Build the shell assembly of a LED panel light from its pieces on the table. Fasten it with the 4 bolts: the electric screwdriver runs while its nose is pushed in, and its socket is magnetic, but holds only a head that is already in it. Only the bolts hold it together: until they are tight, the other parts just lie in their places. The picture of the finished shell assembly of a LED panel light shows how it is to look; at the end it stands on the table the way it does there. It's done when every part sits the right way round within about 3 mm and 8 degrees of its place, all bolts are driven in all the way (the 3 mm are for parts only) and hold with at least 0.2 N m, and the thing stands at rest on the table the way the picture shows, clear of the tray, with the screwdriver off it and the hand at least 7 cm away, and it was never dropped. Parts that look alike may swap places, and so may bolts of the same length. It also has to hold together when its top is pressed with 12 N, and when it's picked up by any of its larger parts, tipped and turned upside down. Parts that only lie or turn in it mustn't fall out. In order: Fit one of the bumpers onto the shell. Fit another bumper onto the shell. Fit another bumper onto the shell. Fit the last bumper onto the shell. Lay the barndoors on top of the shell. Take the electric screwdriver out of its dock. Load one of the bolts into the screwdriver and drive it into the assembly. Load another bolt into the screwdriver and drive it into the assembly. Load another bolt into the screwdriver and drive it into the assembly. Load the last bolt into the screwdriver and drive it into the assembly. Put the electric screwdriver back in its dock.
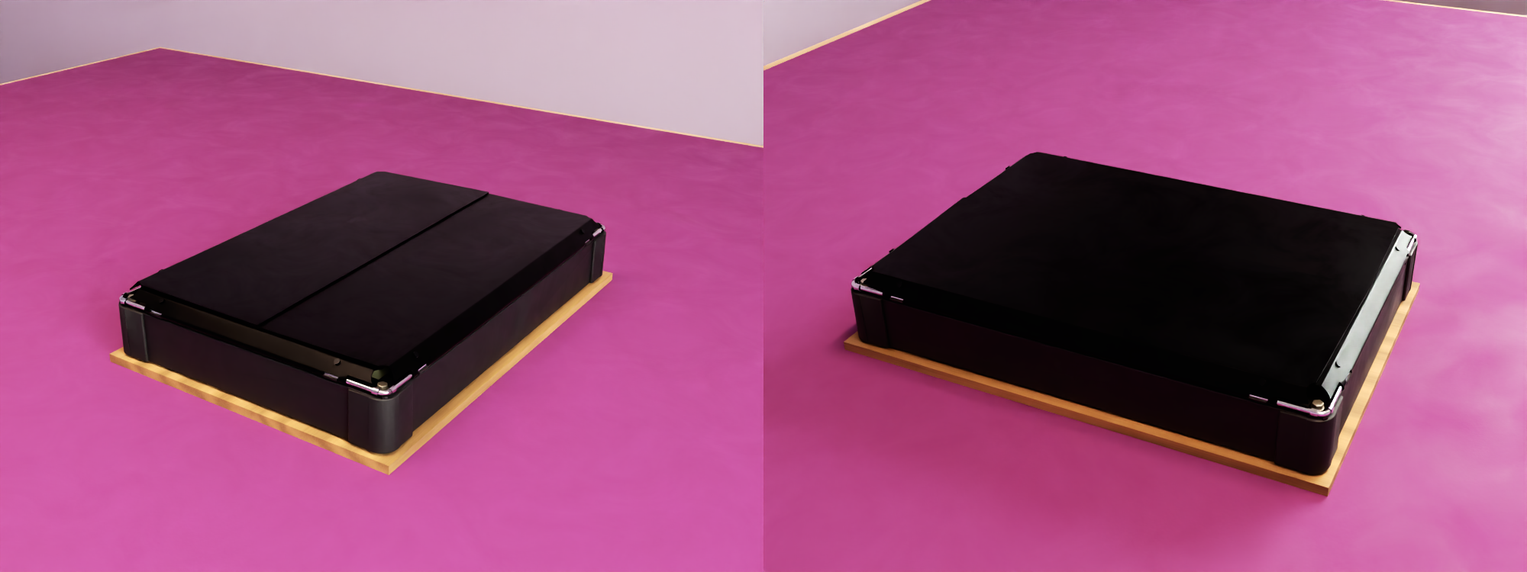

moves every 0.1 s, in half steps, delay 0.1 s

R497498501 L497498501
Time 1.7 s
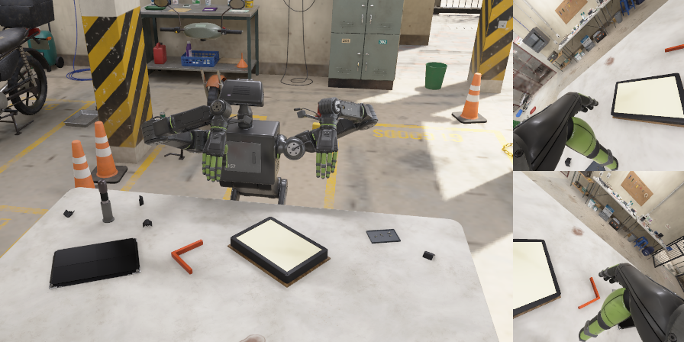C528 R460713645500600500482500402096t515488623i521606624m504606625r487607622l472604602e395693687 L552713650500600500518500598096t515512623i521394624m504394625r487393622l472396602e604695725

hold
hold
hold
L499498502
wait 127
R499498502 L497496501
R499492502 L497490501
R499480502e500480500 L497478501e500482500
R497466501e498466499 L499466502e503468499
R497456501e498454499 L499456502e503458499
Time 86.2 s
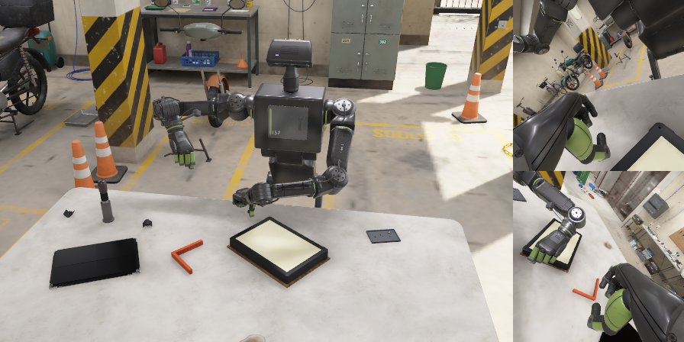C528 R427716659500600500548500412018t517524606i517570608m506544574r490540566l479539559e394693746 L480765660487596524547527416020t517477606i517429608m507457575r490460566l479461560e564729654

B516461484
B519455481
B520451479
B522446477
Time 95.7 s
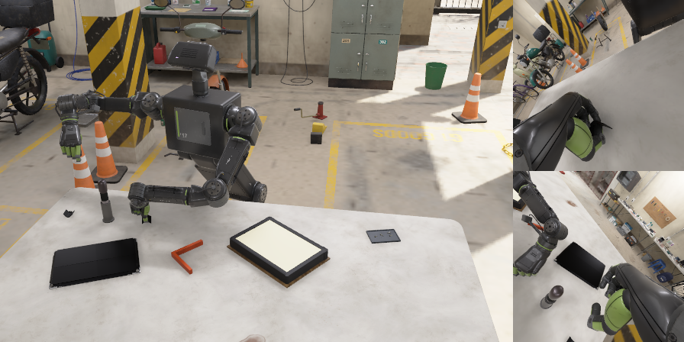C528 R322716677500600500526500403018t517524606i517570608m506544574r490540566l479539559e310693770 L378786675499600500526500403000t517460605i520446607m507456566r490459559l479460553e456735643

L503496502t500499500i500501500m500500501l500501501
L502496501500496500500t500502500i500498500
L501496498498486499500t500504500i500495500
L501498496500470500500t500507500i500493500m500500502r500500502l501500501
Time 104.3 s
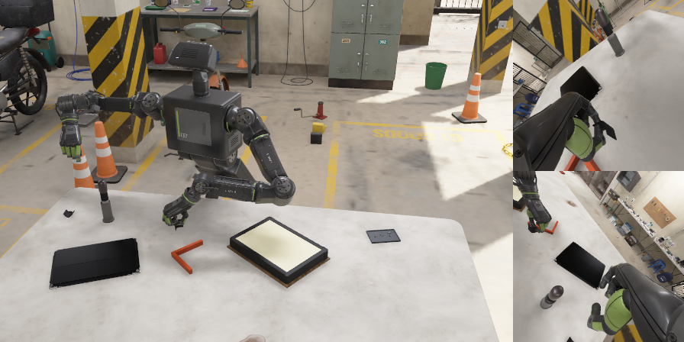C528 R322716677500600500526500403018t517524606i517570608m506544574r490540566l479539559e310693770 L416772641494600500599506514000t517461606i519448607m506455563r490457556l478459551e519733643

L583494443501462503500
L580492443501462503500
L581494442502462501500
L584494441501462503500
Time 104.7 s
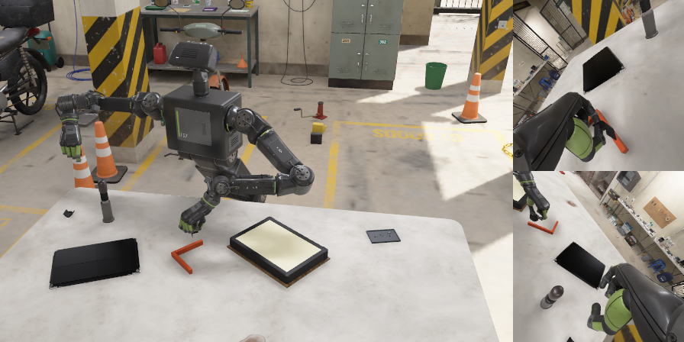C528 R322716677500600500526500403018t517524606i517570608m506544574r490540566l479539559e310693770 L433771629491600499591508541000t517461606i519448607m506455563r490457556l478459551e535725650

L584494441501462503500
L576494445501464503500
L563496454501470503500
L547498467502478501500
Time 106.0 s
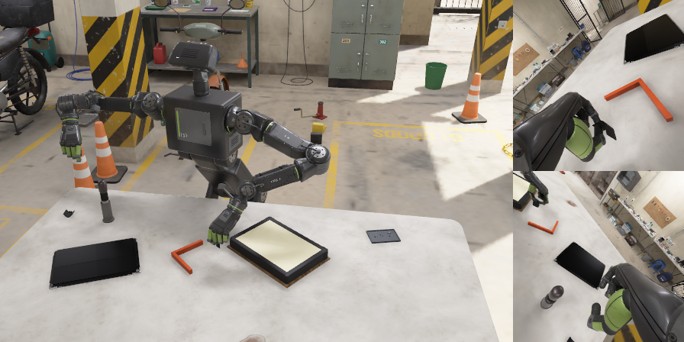C528 R322717677500600500526500403018t517524606i517570608m506544574r490540566l479539559e311693771 L457770611489599497567509574000t517461606i519448607m506455563r490457556l478459551e549709658

B469492495
B479495497
hold
hold
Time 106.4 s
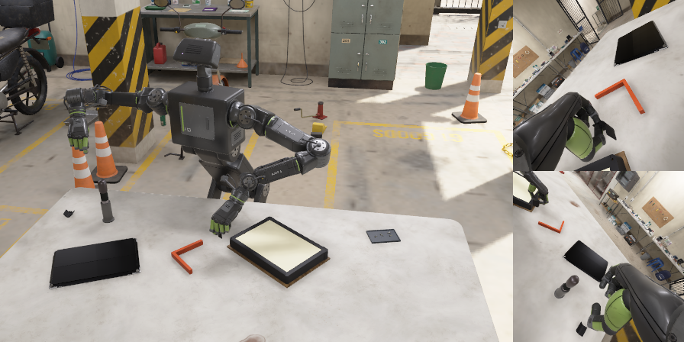C528 R324715694500600499524499403018t517524606i517570608m506544574r490540566l479539559e313693785 L459768625489599496568511573000t517461606i519448607m506455563r490457556l478459551e551709669

hold
L501500498
hold
hold
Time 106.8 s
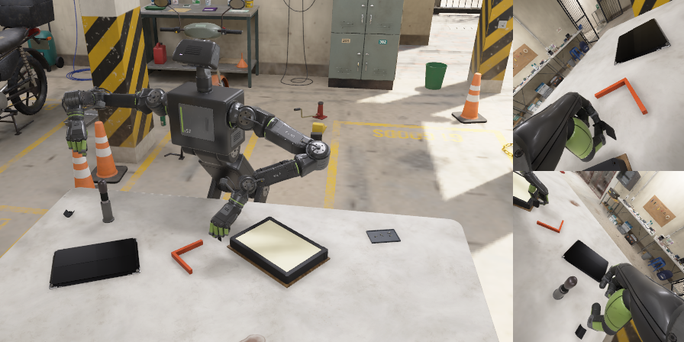C528 R324717690500600500524500403018t517524606i517570608m506544574r490540566l479539559e313693784 L458770622489599497568509573000t517461606i519448607m506455563r490457556l478459551e551709669

hold
hold
hold
hold
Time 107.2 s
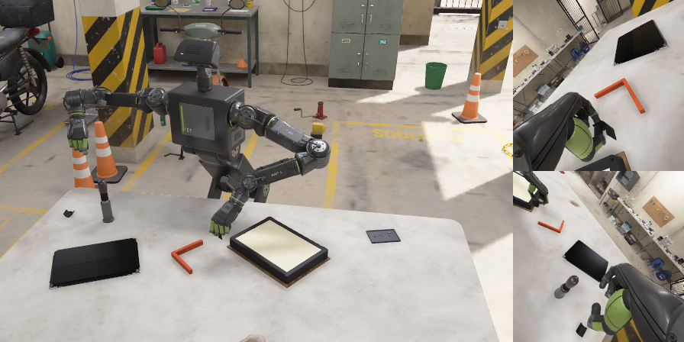C528 R324716691500600500524500403018t517524606i517570608m506544574r490540566l479539559e313693785 L459769624489599497568510573000t517461606i519448607m506455563r490457556l478459551e551709669

hold
L503502502
L514518500
L524534500500498500500
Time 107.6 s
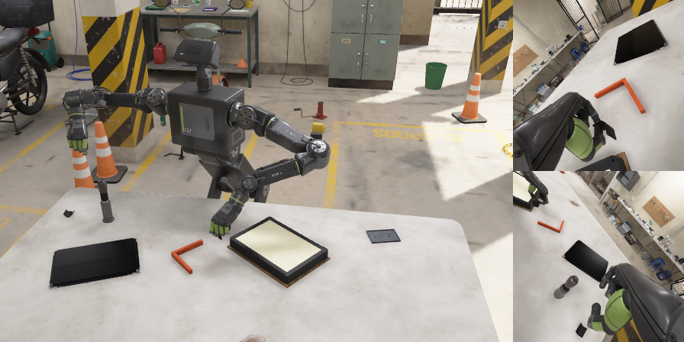C528 R324716691500600500524500403018t517524606i517570608m506544574r490540566l479539559e313693785 L459770623489599497568510573000t517461606i519448607m506455563r490457556l478459551e551709669

L525536503
L523528506
L519516508
L518508510
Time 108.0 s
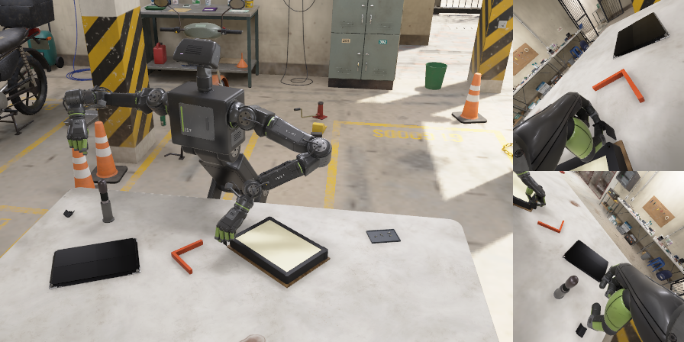C528 R324716691500600500524500403018t517524606i517570608m506544574r490540566l479539559e313693785 L463777624489599497567510573000t517461606i519448607m506455563r490457556l478459551e552708671

L516504509
L514502507
L513502509
L510500510
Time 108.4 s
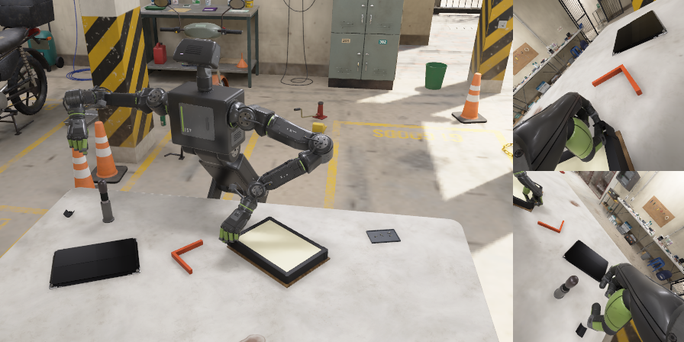C528 R324716691500600500524500403018t517524606i517570608m506544574r490540566l479539559e313693785 L467778625489599497567510573000t518461606i519448607m506455563r490457556l478459551e554705672

L508498506
L507498505502500497500t501497499i501504498
L507500505508502488500t500499500i500501500
L505500506516502480500t500501500i500499500
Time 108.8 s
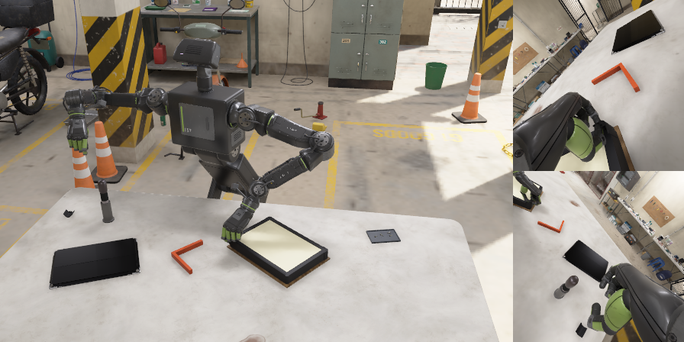C528 R324716691500600500524500403018t517524606i517570608m506544574r490540566l479539559e313693785 L469778627490599497567509573000t518461606i519448607m506455563r490457556l478459551e555703673

L504502505522504474500t500504500i500497500
L504502505522506474500t500501499i500500499
L502502504522506474500t500502500i500499499
L502504504522504474500t500508500i499493499m500501502r500501501l500501501
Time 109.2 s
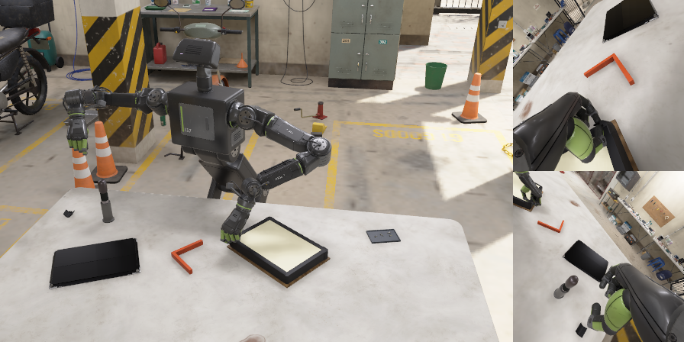C528 R324716691500600500524500403018t517524606i517570608m506544574r490540566l479539559e313693785 L470779628507599511569487571000t518463606i519444608m506455563r490457556l478459551e551708669

L502504504522504474500t500508501i499491499m500501506r500501505l500501504
L502502504520506475500t500508501i499492499m500502507r500501505l500501504
L502500501520506475500t499505500i499496500m500501507r500501505l500501505
L500498500519504476500t499503500i499497500m500500505r500501505l500501504
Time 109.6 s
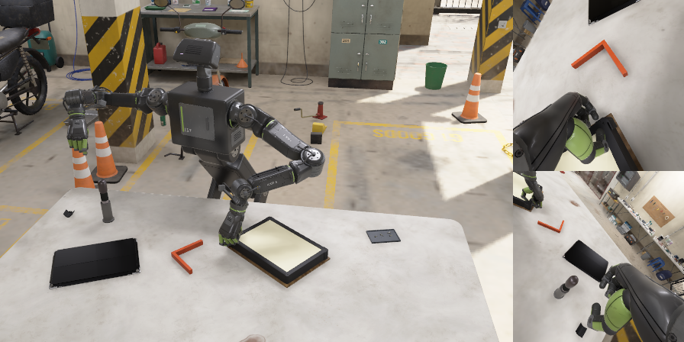C528 R324716691500600500524500403018t517524606i517570608m506544574r490540566l479539559e313693785 L471780629526593526567463564010t518471606i518435607m506457568r490458560l479460554e544716663

L498496499512502486500t500501500i500498501m500499504r500501504l500501504
L496496499t500502501i500497501r500501503
L493496507502500497500
L489496517505500493500
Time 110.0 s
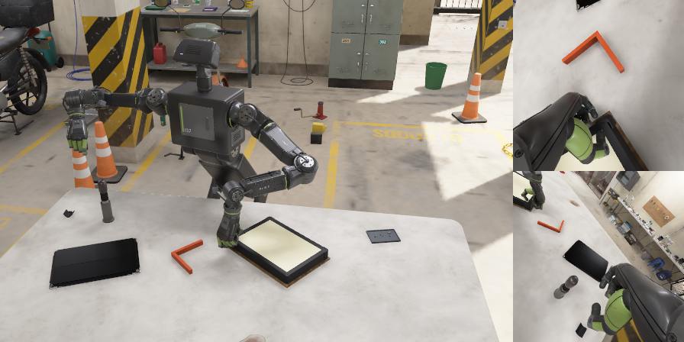C528 R324716691500600500524500403018t517524606i517570608m506544574r490540566l479539559e313693785 L471779629537587534563450559015t517474606i517432608m506456574r490459565l479461559e538720659

L483498525505502493500t500501500
L482500526505502493500
L495498518
L506498509
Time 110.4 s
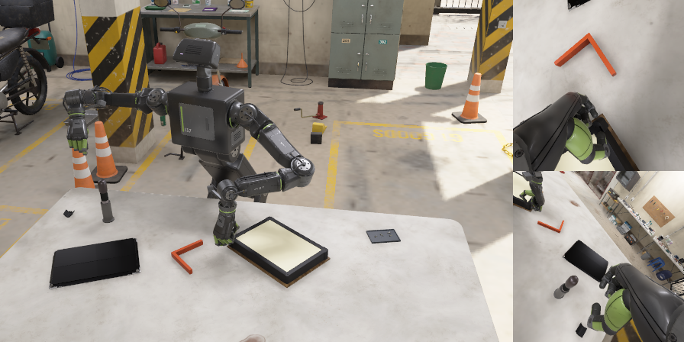C528 R324716691500600500524500403018t517524606i517570608m506544574r490540566l479539559e313693785 L468779634541583537561445557017t517476607i517431608m506456574r490460566l479461560e534722657

L512500503
L512502501
hold
L506502502
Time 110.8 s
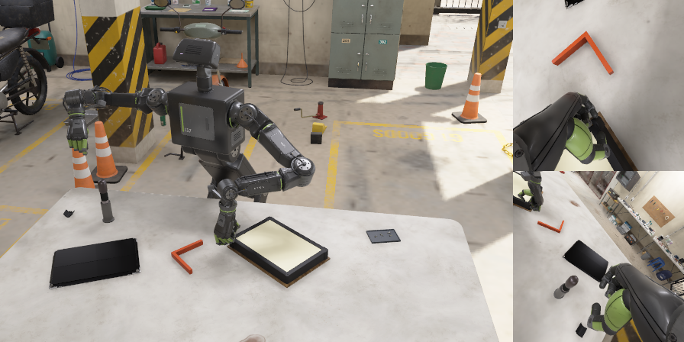C528 R324716691500600500524500403018t517524606i517570608m506544574r490540566l479539559e313693785 L469779635541583537561445557018t517476607i517430608m506456574r490460566l479461560e535722658

L506502502i499500500
hold
hold
Li500501500
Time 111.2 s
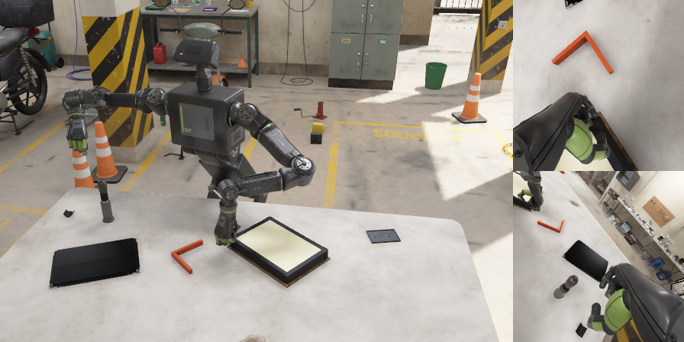C528 R324716691500600500524500403018t517524606i517570608m506544574r490540566l479539559e313693785 L469779635541583537561445557018t517476607i517430608m506456574r490460566l479461560e535722658

hold
hold
hold
hold
hold
hold
hold
hold
Li500502500
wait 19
Ri500499500
R502500501498494503500 Li500502501
R499506497493488507500 L503500502
R497512493487478513500t500501500i500499500 L502500501
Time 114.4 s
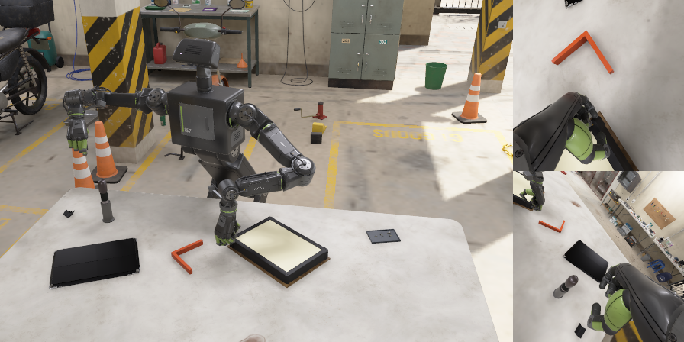C528 R324717691499600498527499404017t517524606i517569608m506544574r490540566l479539559e313693785 L469779635541583537561445557018t517476607i517431608m506456574r490460566l479461560e535722658

R496516492482470519500 L501500503
R493520493477464523500t501503499i501497499m500500499 L496494502i500501500
R493522493476460525500t501500500i500499500m500499500 L492486502
R491526492475458526500t500502499i500497499m500500499 L487470501498502503500i500500499
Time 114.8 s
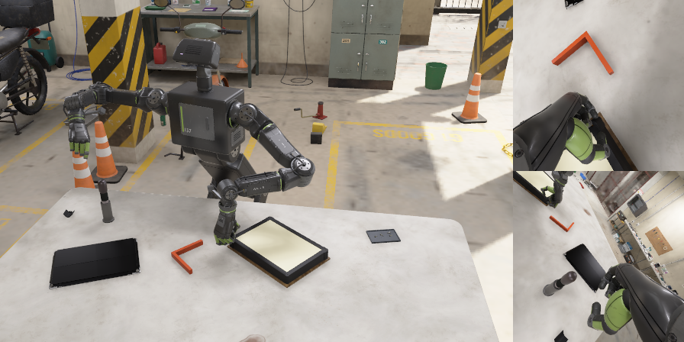C528 R321721688487598483550491414014t517526606i517567608m506544574r490540566l479539559e315689789 L469779635542583537561444557017t517476607i517432608m506456574r490460566l479461560e535722658

R490528490473458525500t500499500i499500500m500500501 L483452496496504509500i500499499
R488528492474456524500t500502499i500498499m500500499 L481438485490510518500
R488526492476456525500t500500501i500500501m500500501 L478430475483516525500
R490526490475458526500t500502500i500498500m500500499 L474428468477522533500
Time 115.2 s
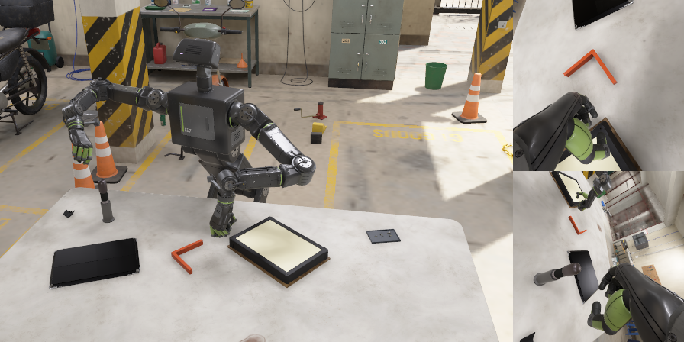C528 R319727685479589459576489436013t517527605i517566607m506543574r490540566l479539559e316685792 L464768632535589530569454556018t517476607i517431607m506456574r490460566l479461560e535720657

R490526490475458526500t500500501i500500501m500500501 L472432464476524539500
R490524490476460525500i500501500 L472438464475524541500
R490522490478462521500i500501500 L473446465477524537500
R490518493483472518500 L479458474482518529500
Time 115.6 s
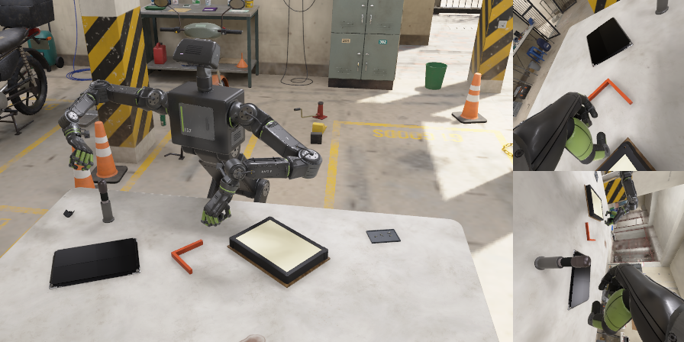C528 R316732682479576438593495463012t517528607i517566608m506543574r490540566l479539559e316687792 L457755623512599508587485547018t517476607i517431607m506456574r490460566l479461560e541714659

R493512495489482512500 L487474484488512521500
R498504499495490507500 L496486492492506512500
R503500499498496503500 L499494497
hold
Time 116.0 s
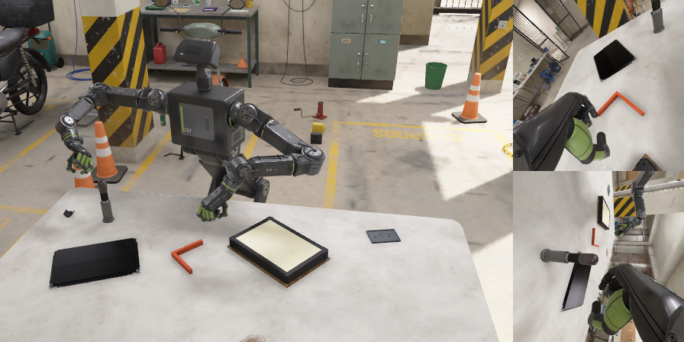C528 R315735681482570431597500475013t517527607i517566608m506543575r490540566l479539559e315690790 L454750620500600499591500541018t517476607i517431607m506456574r490460566l479461560e544712661

hold
hold
B499499501
B497493505
B494481513
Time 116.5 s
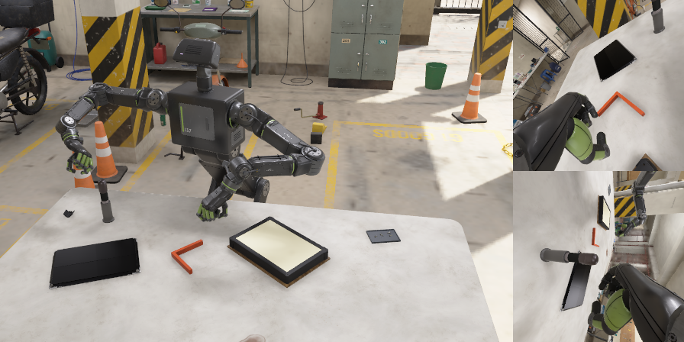C528 R315735681482569430597500475013t517527607i517566608m506543575r490540566l479539559e315690790 L454750620500600500591500541018t517476607i517431607m506456574r490460566l479461560e544712661

B490468522
B486457529
B483449535
B482444539
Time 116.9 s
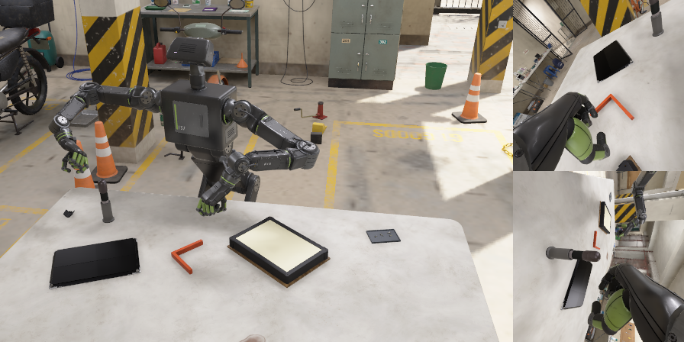C528 R309735682487569429598500482013t517527607i517566608m506543575r490540566l479539559e303689791 L452750632500600500588500547018t517476607i517431607m506456574r490460566l479461560e539712676

B482442540
B482443539
B484448536
B486456531
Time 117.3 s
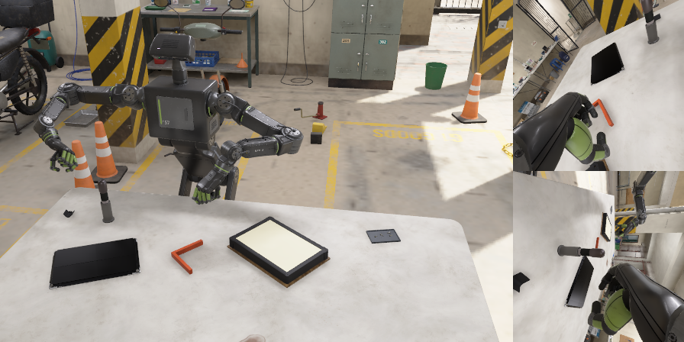C528 R297735685495569428600500493013t517527607i517566608m506543575r490540566l479539559e280690792 L445750651500600499582500557018t517476607i517431607m506456574r490460566l479461560e527712705

B488465524
B492476516
B496489508
hold
